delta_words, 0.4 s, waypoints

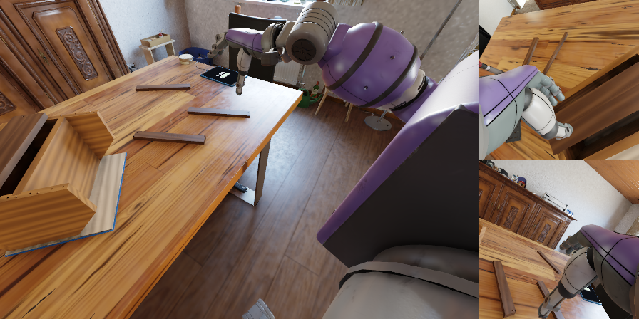R -34 206 483, -44 85 30, -57 -52 63, 96, tips 15 -12 123, 21 106 124, 4 106 125, -13 107 122. L -540 239 233, 28 96 8, 92 -29 25, 43, tips 15 -18 125, 24 -76 126, 6 -76 126, -10 -40 66. Base. Head -42 48. Camera 509, 0 74 67, 100 0 0

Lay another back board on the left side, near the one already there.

R right 1 down 1 away 1 tipaway 0t500500500i500500500m500500500r500500500 L right 1 away 1 tipaway 0 open 1t500500500i500500500m500500500r500500500 B520462462
